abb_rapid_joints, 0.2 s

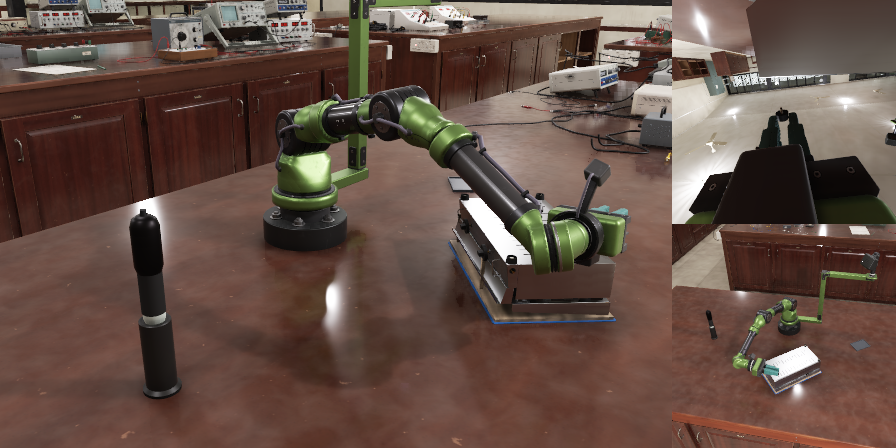R joints 20 69 5 48 32 123 15, 570 30 160, 6 99 -9, -100 6 -6, 15. Camera 789 -906 479, -58 74 -35, 79 62 0
MoveAbsJ [20.5,69.3,4.7,48.5,31.6,122.7,15.1], vmax, fine, tool0;
g_MoveTo 15.2;

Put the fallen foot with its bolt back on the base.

MoveAbsJ [21.6,71.6,4.6,48.1,34.1,122.3,16.6], vmax, fine, tool0;
g_MoveTo 12.5;
